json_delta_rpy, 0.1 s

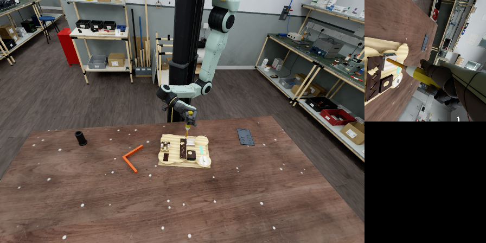R 154 -420 946, 62 -68 -39, 71 70 -10, 0, tips 80 114 95, 28 41 85, 6 39 69, -16 37 60. Base. Camera 347 -1039 1592, -28 68 -68, 89 45 9

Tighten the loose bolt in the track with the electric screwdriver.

{}
